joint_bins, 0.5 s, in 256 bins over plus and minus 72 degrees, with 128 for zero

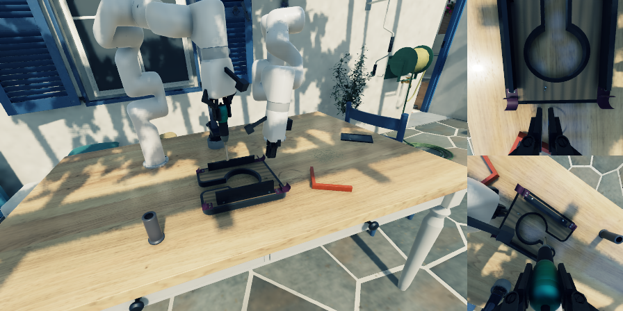R joints 17 -1 19 104 1 76 6, 442 -47 313, 1 1 -100, 51 -86 0, 36. L joints 31 -1 -5 135 11 43 -77, 448 119 142, 1 -15 -99, -100 9 -2, 8. Camera 1072 -184 487, -86 22 -46, 29 95 -8

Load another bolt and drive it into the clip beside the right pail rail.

119 109 113 148 131 128 88 0 133 146 133 118 98 131 157 26
